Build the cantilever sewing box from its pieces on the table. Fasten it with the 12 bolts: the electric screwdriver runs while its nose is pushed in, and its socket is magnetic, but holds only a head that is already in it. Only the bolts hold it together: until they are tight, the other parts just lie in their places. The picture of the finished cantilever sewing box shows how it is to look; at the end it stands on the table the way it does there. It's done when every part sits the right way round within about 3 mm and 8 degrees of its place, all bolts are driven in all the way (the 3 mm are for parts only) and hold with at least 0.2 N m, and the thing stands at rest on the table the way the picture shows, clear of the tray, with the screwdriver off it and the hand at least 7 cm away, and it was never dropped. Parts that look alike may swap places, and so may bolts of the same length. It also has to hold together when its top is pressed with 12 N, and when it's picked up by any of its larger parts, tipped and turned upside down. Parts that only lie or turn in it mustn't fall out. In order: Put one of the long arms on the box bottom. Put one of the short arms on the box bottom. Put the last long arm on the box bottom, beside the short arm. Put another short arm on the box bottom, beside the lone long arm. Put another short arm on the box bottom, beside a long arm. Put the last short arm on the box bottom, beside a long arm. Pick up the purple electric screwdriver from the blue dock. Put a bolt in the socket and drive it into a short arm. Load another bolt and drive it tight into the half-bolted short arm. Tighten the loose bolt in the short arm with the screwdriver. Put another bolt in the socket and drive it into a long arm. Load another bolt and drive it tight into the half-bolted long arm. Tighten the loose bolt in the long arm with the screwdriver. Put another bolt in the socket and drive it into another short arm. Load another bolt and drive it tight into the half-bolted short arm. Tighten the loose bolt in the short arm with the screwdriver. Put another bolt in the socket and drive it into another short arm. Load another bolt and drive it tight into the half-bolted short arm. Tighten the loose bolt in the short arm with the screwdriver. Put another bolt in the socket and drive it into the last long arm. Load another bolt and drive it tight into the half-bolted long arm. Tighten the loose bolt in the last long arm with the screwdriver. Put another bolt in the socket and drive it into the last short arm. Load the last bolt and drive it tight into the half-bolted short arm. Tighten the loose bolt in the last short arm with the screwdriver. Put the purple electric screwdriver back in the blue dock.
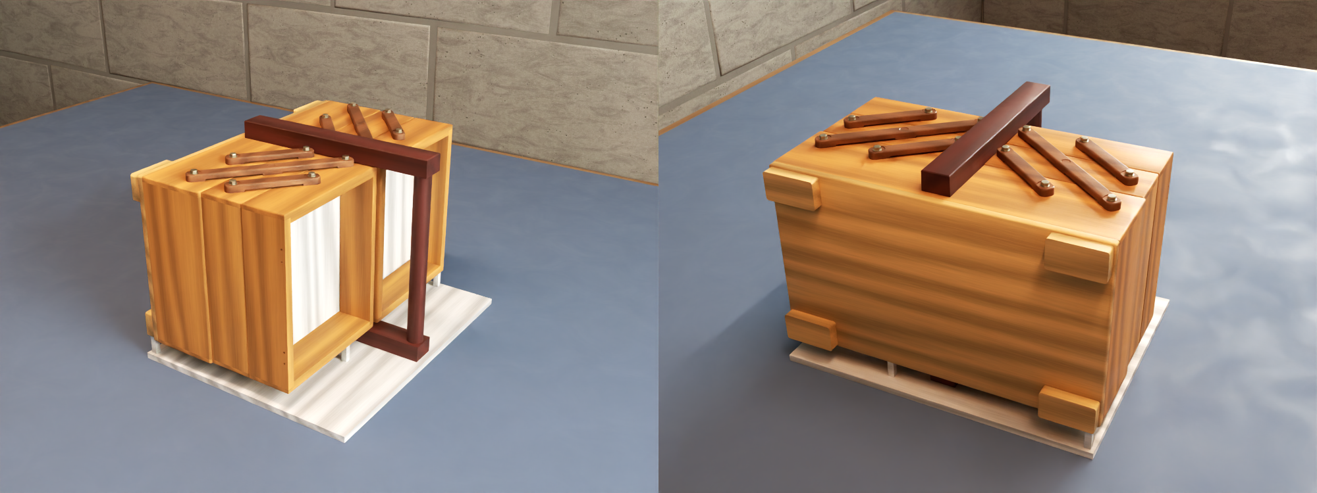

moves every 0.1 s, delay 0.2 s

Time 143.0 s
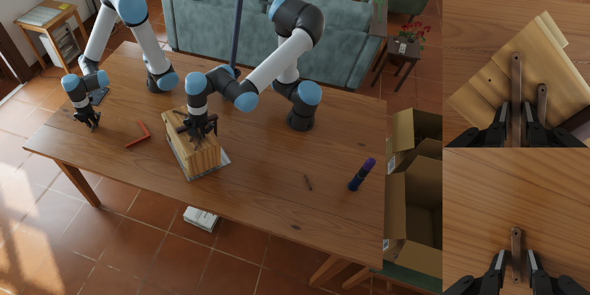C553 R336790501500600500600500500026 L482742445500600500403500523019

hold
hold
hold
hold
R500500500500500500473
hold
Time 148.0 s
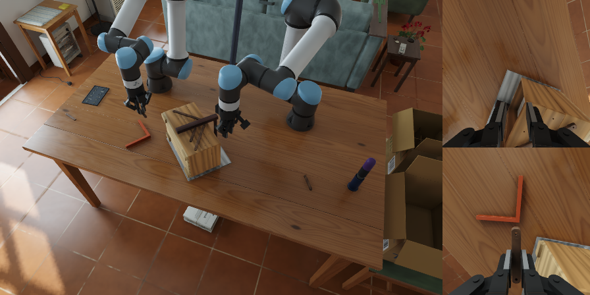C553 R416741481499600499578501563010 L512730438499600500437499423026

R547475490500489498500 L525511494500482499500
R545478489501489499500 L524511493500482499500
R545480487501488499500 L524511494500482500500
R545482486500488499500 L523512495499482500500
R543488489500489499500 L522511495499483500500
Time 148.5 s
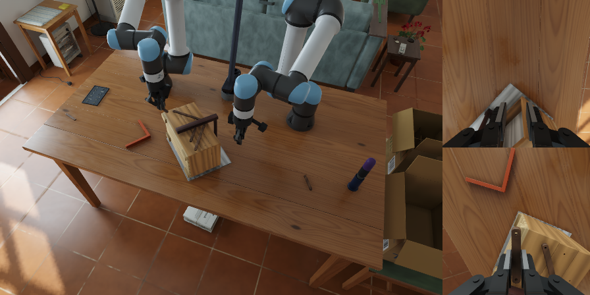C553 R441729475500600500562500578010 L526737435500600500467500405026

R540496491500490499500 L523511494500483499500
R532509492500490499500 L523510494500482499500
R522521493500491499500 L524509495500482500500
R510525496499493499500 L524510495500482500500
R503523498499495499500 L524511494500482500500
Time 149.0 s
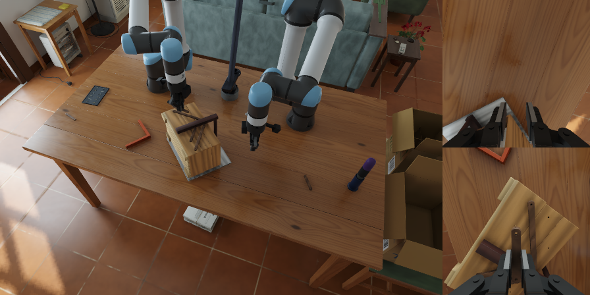C553 R462727470501600500545499589010 L539743432500600500501500400026

R500516499 L524511493500482500500
R500509499 L525511494500483499500
L525511493500482499500
L524511493499482499500
L523511494499483499500
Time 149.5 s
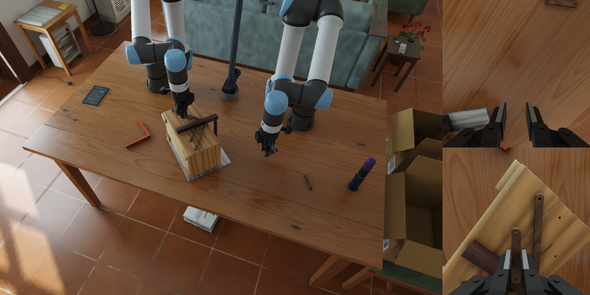C553 R464736469502600500540500592010 L552749428499600500535501406026

L522510494500483500500
L522510494500482500500
L522511494500482500500
L524512495500482499500
L524512495500482499500
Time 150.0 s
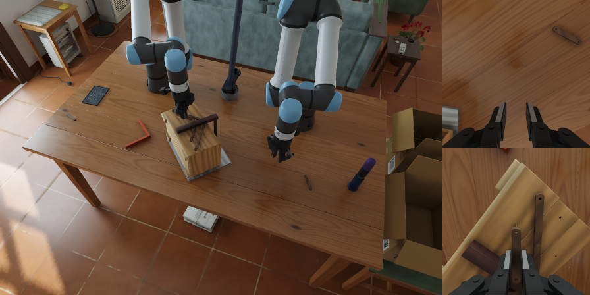C553 R464736469502600500540500592010 L565755425499600500565500424026

L524511495499483500500
L525511495499483500500
L526511495500482499500
L526511494500482499500
L525511493500482499500
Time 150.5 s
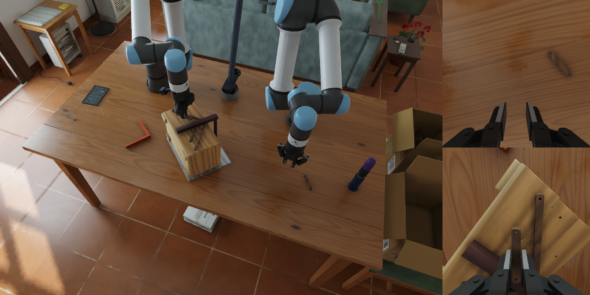C553 R464736469502600500540500592010 L578761422499600500586501450026

L523512493500482500500
L522513494500482500500
L522513495500482499500
L521515494500482499500
L519516494499483500500
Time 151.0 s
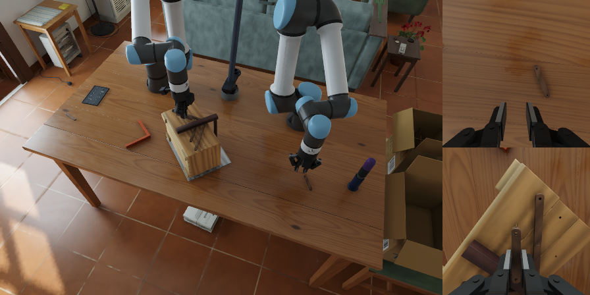C553 R464736469502600500540500592010 L592768418499600500598501482026

L518518496500483500500
L516519497500485499500
L511521498500488499500
L506519498499492500500
L503514499499496500500
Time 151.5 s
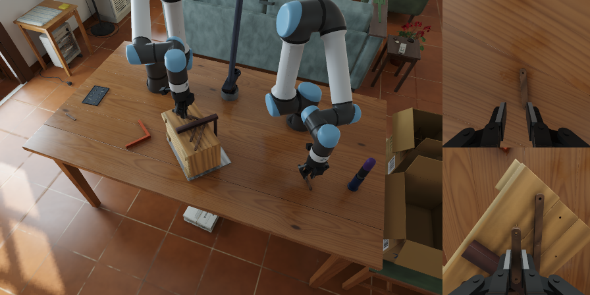C553 R464736469502600500540500592010 L601777416499600501599501513026

L502508500
L501504501
hold
hold
hold
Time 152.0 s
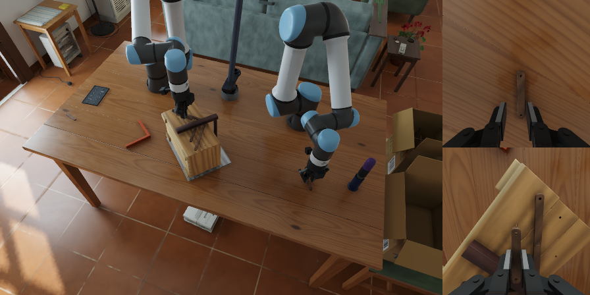C553 R464736469502600500540500592010 L603783415499600500598501519026

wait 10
R500501500500499501500
R499502501
R499504502
R500504501
R500505500
R500505500500499501500
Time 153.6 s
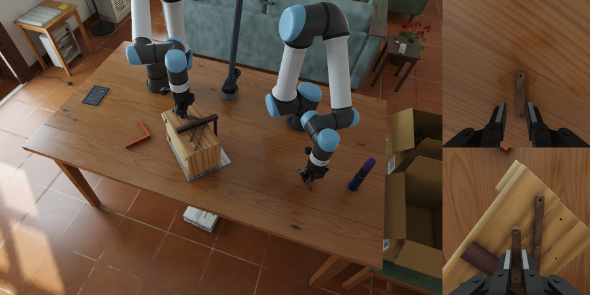C553 R463737470501600500539500592010 L603783415499600500598501519026

R500505500
R500505500500500500500
R501505499
R501505499
R500505500
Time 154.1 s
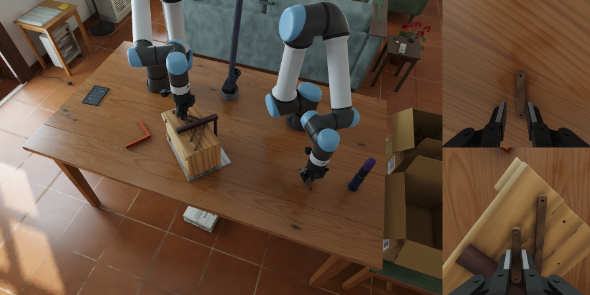C553 R463740470500600500539500592010 L603783415499600500598501519026

R500505500
R500505500
R500505500
R500504500
R500500500
